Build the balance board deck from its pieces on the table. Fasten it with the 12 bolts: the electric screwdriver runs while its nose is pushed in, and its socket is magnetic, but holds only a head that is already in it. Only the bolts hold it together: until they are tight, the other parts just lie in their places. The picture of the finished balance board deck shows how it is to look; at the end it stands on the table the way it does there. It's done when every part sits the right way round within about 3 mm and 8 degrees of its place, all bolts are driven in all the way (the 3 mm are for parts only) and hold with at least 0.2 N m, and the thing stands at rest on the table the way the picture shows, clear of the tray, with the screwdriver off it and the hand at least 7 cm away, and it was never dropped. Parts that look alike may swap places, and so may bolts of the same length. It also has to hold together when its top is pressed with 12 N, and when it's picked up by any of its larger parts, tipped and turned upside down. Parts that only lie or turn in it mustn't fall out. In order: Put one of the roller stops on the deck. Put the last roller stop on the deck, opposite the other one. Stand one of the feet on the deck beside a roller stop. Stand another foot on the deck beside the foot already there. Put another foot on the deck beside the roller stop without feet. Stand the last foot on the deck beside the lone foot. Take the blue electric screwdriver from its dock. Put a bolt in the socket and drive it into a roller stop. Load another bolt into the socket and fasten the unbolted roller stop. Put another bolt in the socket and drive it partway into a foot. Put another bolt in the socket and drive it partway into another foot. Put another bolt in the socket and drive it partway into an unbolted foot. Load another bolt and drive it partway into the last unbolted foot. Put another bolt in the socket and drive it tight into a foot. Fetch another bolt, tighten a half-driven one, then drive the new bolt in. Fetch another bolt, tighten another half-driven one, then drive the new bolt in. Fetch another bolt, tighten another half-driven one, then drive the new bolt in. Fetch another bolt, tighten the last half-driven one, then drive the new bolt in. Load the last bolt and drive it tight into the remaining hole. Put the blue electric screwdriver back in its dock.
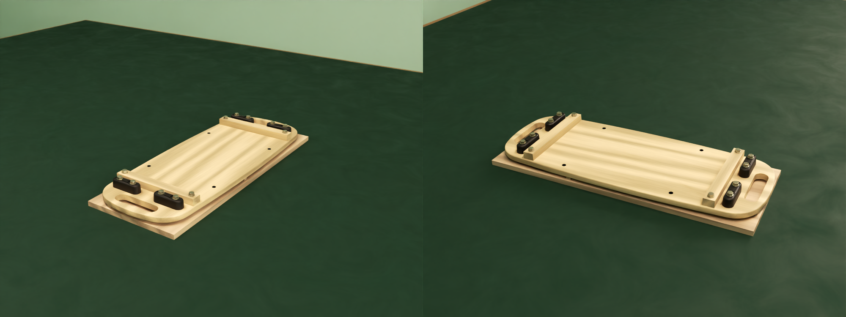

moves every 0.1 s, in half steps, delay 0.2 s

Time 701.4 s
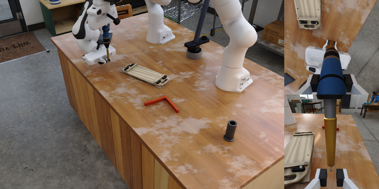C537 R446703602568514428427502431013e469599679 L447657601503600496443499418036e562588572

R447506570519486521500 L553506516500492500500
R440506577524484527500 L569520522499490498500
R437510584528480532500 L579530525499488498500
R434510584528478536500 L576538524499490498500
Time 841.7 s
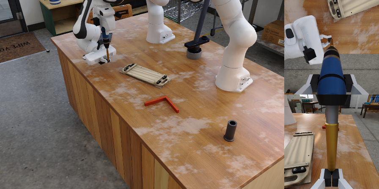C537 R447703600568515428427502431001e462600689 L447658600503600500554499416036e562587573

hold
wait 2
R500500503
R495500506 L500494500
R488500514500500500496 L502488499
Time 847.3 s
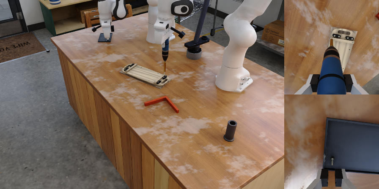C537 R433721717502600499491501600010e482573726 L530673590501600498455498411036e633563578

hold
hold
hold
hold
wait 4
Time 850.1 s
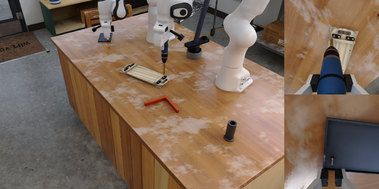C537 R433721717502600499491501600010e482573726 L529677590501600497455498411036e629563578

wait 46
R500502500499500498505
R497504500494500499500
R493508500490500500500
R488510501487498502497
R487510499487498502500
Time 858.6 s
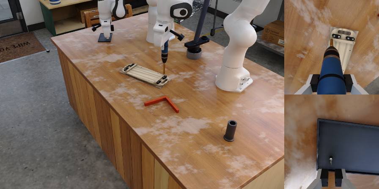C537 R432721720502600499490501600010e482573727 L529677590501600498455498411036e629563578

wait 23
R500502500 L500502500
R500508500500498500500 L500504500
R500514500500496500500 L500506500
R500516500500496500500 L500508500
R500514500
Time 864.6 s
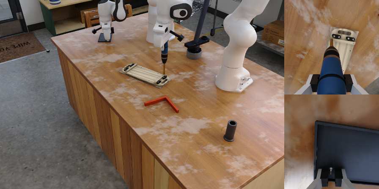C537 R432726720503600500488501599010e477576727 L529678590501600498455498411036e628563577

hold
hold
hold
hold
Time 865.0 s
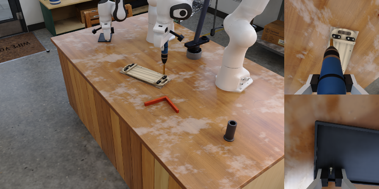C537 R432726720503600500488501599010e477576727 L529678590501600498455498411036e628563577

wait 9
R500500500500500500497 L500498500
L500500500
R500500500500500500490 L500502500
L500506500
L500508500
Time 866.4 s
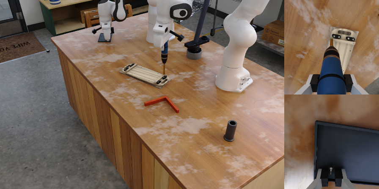C537 R432726720503600500488501599008e477576727 L529678590501600498455498411036e628563577

hold
L502506499
hold
L500506500
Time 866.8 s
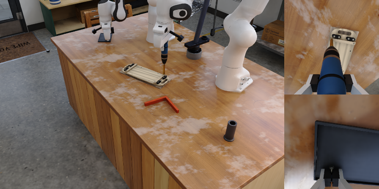C537 R432726720503600500488501599002e477576727 L528678590502600498455499411036e627563577

hold
hold
L502506499
L503506500500500503500
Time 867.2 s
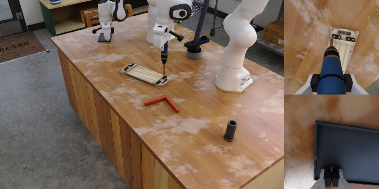C537 R432726720503600500488501599002e477576727 L528678590502600498455499411036e627563577

hold
L500506500
hold
hold
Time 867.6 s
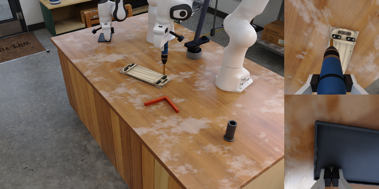C537 R432726720503600500488501599002e477576727 L529678590501600497455498411036e627563577

L500506500
hold
L500506500
hold
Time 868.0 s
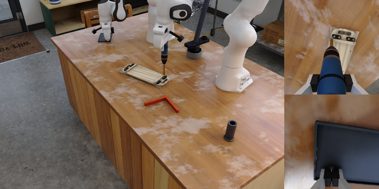C537 R432726720503600500488501599002e477576727 L529679590501600498455498411036e627563577

L500506500
hold
L500506500
hold
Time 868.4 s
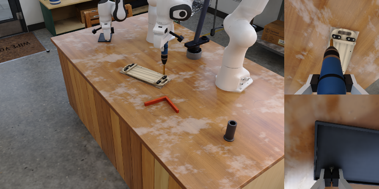C537 R432726720503600500488501599002e477576727 L529679590502600497455498411036e627563577

L501506502
L500508500
L500508500
hold
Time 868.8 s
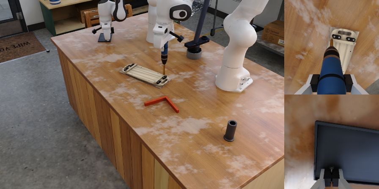C537 R432726720503600500488501599002e477576727 L529679590501600497455498411036e627563577

L500508500
hold
hold
hold
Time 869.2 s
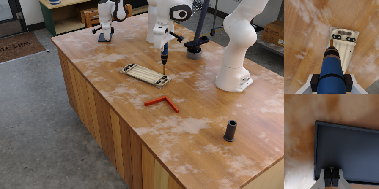C537 R432726720503600500488501599002e477576727 L529679590502600497455498411037e626563577

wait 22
R500496500 L502504499
R500488500 L502502499
R499478498500502500500 L497500502497500500500
R500472497500504500500 L490500507494500495500
R497470490500516500500 L482502513490500490500
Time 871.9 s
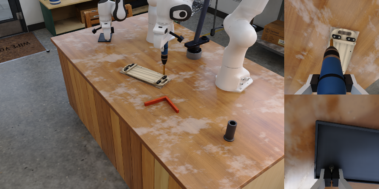C537 R432725720502600500488501599002e478575727 L529679590501600498455498411037e627563577

R494470482501528502500 L476504517487500485500
R493478473501544502500 L471506521486500483500
R491486467500558503500 L467508523486500483500
R492492461501566504500 L467510523487502482500
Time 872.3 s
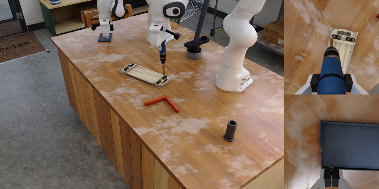C537 R432719718502600500500500600002e485571726 L525679592510599491455496411037e619563578

R490494458502568503500 L467510523487502482500
R489494456502568503500 L469510522486500483500
R487494458502568503500e502500462 L469512522486500483500
R489496456502568503500 L469512522487502482500
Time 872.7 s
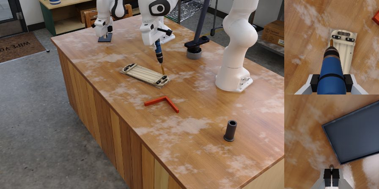C537 R430716710499600500547500588002e487570720 L518680597526595480454494411036e602565577

R490496455505570504500 L471512521487502482500
R489496456505570504500 L477508519488500486500
R487496458504570502500 L486504515491500487500
R490496458506570501500 L491498509494500492500
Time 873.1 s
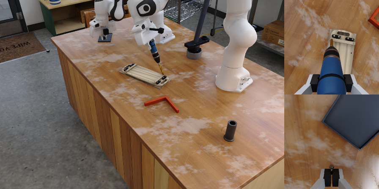C537 R428715701497600504585500552002e487571712 L512683601538588470453490413036e585571577

R492494457508570501500 L493498505497500495500
R493494456508570501500 L497492502498500497500
R496494453509570499500 L500488500
R496494449512568496500 L492476503501496502500
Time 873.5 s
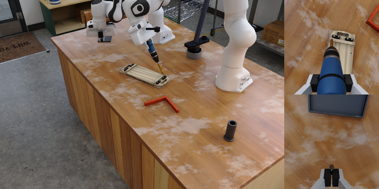C537 R426714691499600509600501501002e488572706 L509684603543583466452489413036e579574577

R496494446513568494500 L482466506502492503500
R499494447511570492500 L466458512505484507500
R502494447511570492500 L450458516505476511500
R501494446510568490500 L432456519508468514500
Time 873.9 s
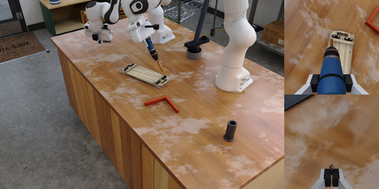C537 R425713680508598515586501450002e488573699 L508679604544584467455489411036e580574577

R501494446508568487500 L417454517508462519500
R503492442507568485500 L409452513508458521500
R505492438506568481500 L409456510506456523500
R510492431506564474500 L409456503505456524500
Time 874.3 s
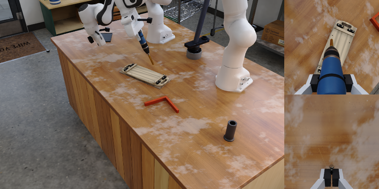C537 R425712668524596514549501413002e486576693 L494670607540590482478490403036e577576576

R514490426503562466500 L406454496503458525500
R517490420498560462500 L406452486501458526500
R518490418494560460500 L410452480500458524500
R522490413488558459500 L412454476497460524500
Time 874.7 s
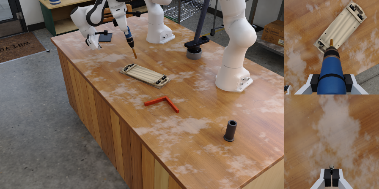C537 R427710653545589502501502400002e482581689 L474660608527596496512493401036e572579575

R524490412483554458500 L418460477496462522500
R527488410478548455500 L431472478494468519500
R530484408471542452500 L446484479496476515500
R533482405466536453500e469532495 L467500484497486510500
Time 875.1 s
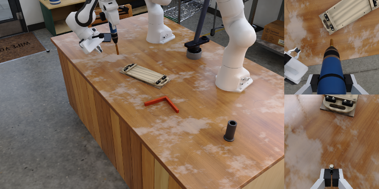C537 R432708635564572473460502408002e476587687 L455651603510599500543496410036e567583575

R534484407463532455500 L483508493497492507500
R535488414465526461500 L493512497
R533492430470522468500 L498510501
R529496448479516478500
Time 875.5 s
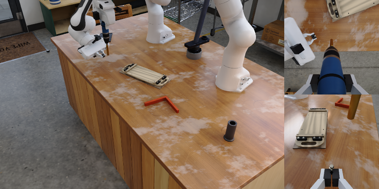C537 R439704614572538442437502422002e469594685 L447650600502600499554498416036e564586575

R523502464487510489500 L500500500
R517502478492504496500
R512502489
R505502497
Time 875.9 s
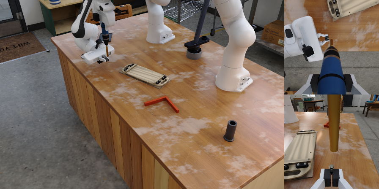C537 R445703602569516430429502430002e465599684 L447652600502600498555498416036e564586575

R502500499501502502500
R500502500
hold
hold
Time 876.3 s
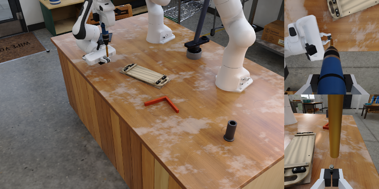C537 R447703600569514429428501431002e466599683 L447652600502600498555498416036e564586575

hold
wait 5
R500498500499502498500
hold
R500500500500500500500
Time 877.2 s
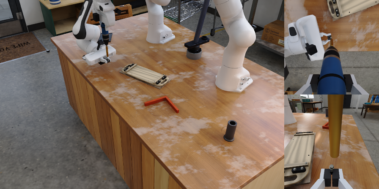C537 R447704600568515429428501431002e466599683 L447652600502600498555498416036e564586575

hold
hold
hold
hold
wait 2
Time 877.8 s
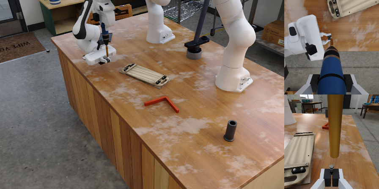C537 R447703600568514428427501431002e466599683 L447652600502600498555498416036e564586575

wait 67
L501502502
L501506502
L502512503
L502516503
L501516504
L500512503
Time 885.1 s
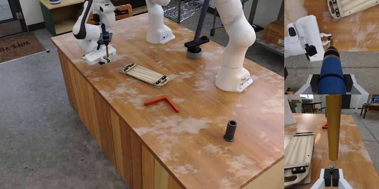C537 R447703600568514428427501431002e466599683 L447654600502600498555498416036e564586575

L500508500
L500506497500504500500
L500504500500520500500
R500498500 L500502500500540500500
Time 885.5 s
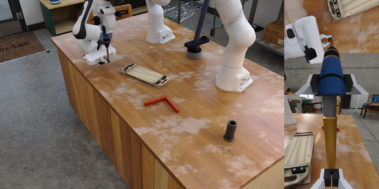C537 R447703600568514428427501431002e466599683 L447657601502600498555498416036e563586575

L501502502500558500500
L502502499500568500500
L502502499500570500500
L500502500500572500500
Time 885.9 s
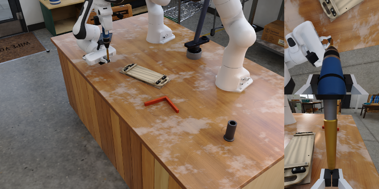C537 R447704600568514428427501431001e466599683 L447657601502600498529498404036e563587574

L500500500500572500500
L499500498500570500500
L499500498500560500500
L499500498500544500500
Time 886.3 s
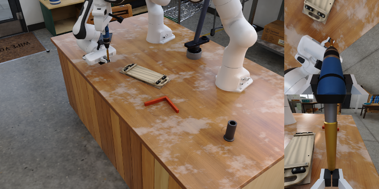C537 R447703600568514428427501431002e466599683 L447658601501600497474498403036e563587572

L500498500498524501500
L500498500500508500500
hold
L500500500
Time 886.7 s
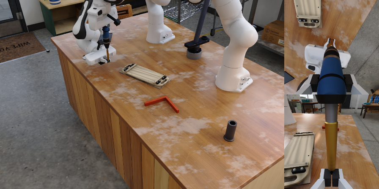C537 R447703600568514428427501431002e466599683 L447658601500600498443498418036e562587571

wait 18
L500498500
L500496500
L500492500
L498490501
hold
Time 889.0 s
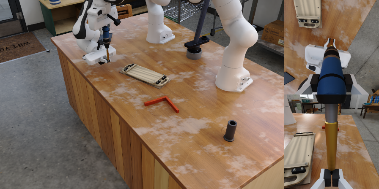C537 R447703600568514428427501431002e466599683 L447658601500600498443498418036e562587571

L498496501
L500500500500498500500
L500502500500492500500
L500502500500478500500
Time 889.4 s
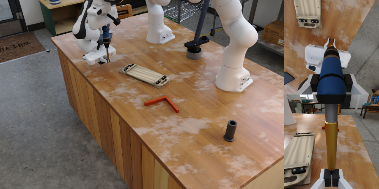C537 R447703600568514428427501431002e466599684 L447657601500600497443498418036e562588571

L500502500498458501500
L500500500498444501500
L500500500500436500500
L500500500500434500500
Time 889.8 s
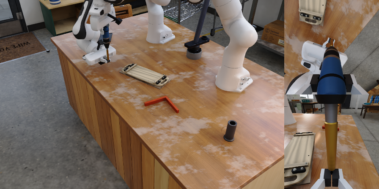C537 R447704600568514428427501431001e466599683 L447658601501600497463498407036e562587572

L500500500500434500500
L501500502498434501500
L500498500498434501500
L500498500500440500500
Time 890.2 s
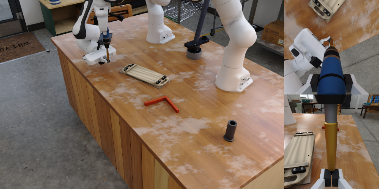C537 R447703600568514428427501431001e466599683 L447658601502600498513498401036e563587573

L499500498500454500500
L500500500500470500500
L500500500500486500500
hold
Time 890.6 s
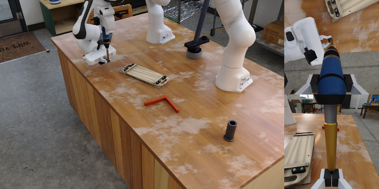C537 R447703600568514428427501431001e466599683 L447658601502600498552497414036e563587575

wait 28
R500498500500500500514
R500500500500500500512
hold
hold
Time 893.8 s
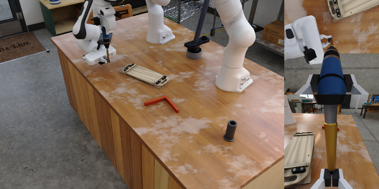C537 R447703600568514428427501431002e466599683 L447658601502600499554498416036e563587575

hold
hold
hold
R496500505 L500492500
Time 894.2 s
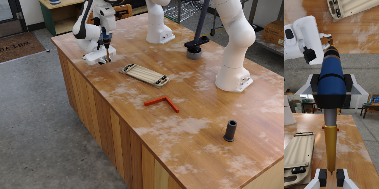C537 R447703600568514428427501431014e466599683 L447658601502600499554498416036e563587575

R489500513500500500496 L500486500
R483498524504498502500 L506484505500506500500
R482494540507496507500 L518486512500514500500
R486486556513490515500 L538492519500526500500
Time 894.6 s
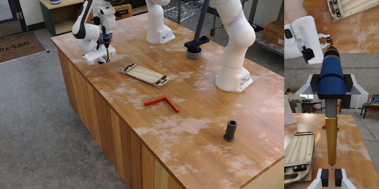C537 R445704602568515428427501431009e465599684 L447657601502600499554498416036e563587575

R490480573522484524500 L557498526500540500500
R499472584529478531500 L573510534500554500500
R506468594532476538500 L585520543500564500500
R509464602534474545500 L593526544499568498500
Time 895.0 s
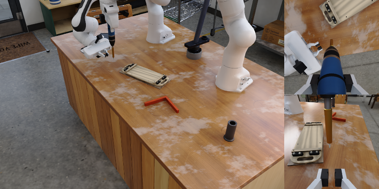C537 R443700616571532437433501425009e469592688 L456656605501600498532498405036e569581575

R506460606534472547500 L595528543499568498500
R505458604531470547500 L587532539500562497500
R506460601528470549500 L573534534500554497500
R505462600526472550500 L553532523499540498500
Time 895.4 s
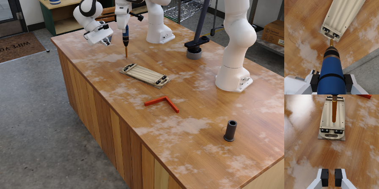C537 R444692637564566461448501415009e485576696 L476663615501600497481498402036e581573576

R503462598524472551500 L534530517500524500500
R506462599523472553500 L519528509502512499500
R506462601518472553500 L507522503
R504462595514474551500 L499512498
